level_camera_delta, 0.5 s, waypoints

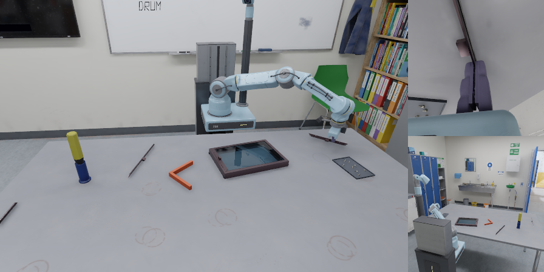R 671 621 1106, 9 99 12, 60 -15 79, 0. Base. Camera 1414, 0 48 88, 100 0 0

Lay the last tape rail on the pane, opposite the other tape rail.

R397501445447500541499 B500500500
